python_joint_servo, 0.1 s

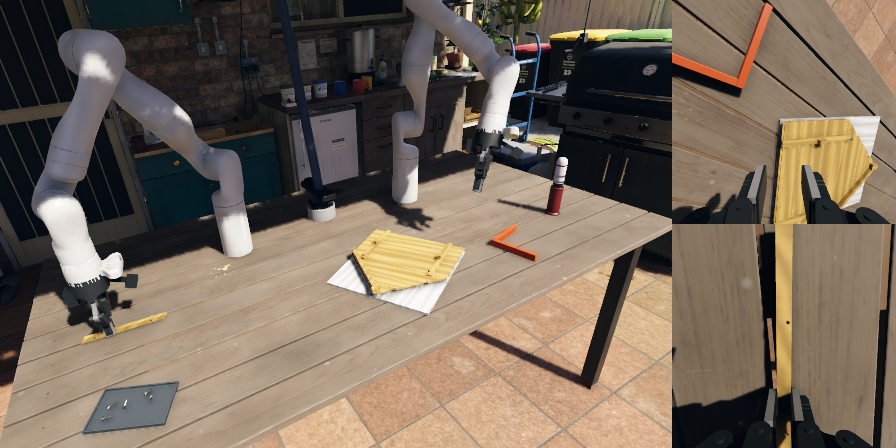R joints -56 40 7 109 -9 31 155, 273 -705 30, 0 0 -100, 100 -7 0, 9. L joints 21 18 44 121 -47 55 17, 440 299 192, 19 -37 -91, 54 -74 41, 28. Camera 1196 -535 641, -80 39 -46, 47 88 -7
right.servo_j([-0.971, 0.699, 0.129, 1.905, -0.162, 0.547, 2.707])
right.gripper.move(0.009)
left.servo_j([0.359, 0.307, 0.770, 2.108, -0.818, 0.954, 0.305])
left.gripper.move(0.028)

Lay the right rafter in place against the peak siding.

right.servo_j([-0.964, 0.660, 0.135, 1.900, -0.151, 0.591, 2.695])
right.gripper.move(0.000)
left.servo_j([0.358, 0.315, 0.737, 2.094, -0.839, 0.982, 0.336])
left.gripper.move(0.029)
